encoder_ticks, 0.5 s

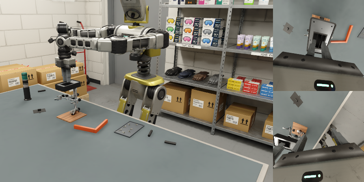R joints 81 50 -70 106 -92 104 -85, 431 -222 274, 0 0 -100, -64 -76 0, 84. L joints 87 -2 -85 54 -95 93 -112, 526 -31 226, 0 1 -100, -22 98 1, 20. Torso joints 442. Base. Camera 1102 1120 595, -65 -68 -33, -73 69 2
2974,2620,1251,3257,1004,3232,1081,84,3041,2028,1081,2660,963,3103,775,20,442,0,0,2048

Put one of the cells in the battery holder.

2975,2620,1250,3257,1004,3232,1082,84,3044,2038,1082,2673,965,3106,780,17,442,0,0,2048
